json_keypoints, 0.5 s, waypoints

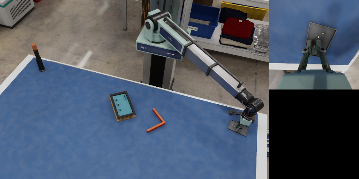R 522 671 20, 0 -8 -100, -100 -9 0, 12. Base. Camera 1594 343 1390, -63 -21 -75, -33 95 1
{"arm": {"points": [521.2, 680.2, 139.6, 537.7, 672.2, 19.9, 505.4, 669.1, 20.1]}, "base": [0.0, 0.0, 0.000]}

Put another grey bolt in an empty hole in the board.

{"arm": {"points": [521.1, 680.1, 136.5, 534.7, 671.8, 16.8, 508.4, 669.3, 16.9]}, "base": [-0.1, 0.7, 0.000]}
